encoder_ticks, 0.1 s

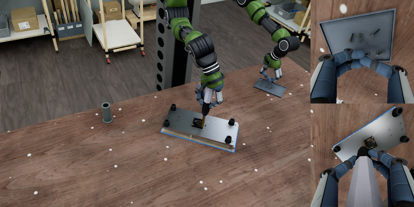R joints 25 9 96 23 -71 144, 550 -395 947, 1 -1 -100, -99 -17 -1, 19, tips 0 -16 145, 12 20 146, -12 18 146. L joints -9 12 65 7 -105 15, 494 147 781, 21 2 -98, -97 -9 -21, 0, tips 0 4 128, 12 -3 130, -12 -4 130. Torso joints 743. Base. Camera 1071 -1044 1683, -59 44 -68, 59 81 2
2331,2151,3135,2304,1244,3688,19,0,-16,145,12,20,146,-12,18,146,1942,2188,2787,2130,858,2214,0,0,4,128,12,-3,130,-12,-4,130,743,0,0,2048

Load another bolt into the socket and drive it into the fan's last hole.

2332,2148,3132,2307,1251,3683,4,0,11,131,12,-5,135,-12,-5,136,1942,2189,2786,2130,858,2214,0,0,3,128,12,-2,129,-12,-1,128,742,0,0,2048
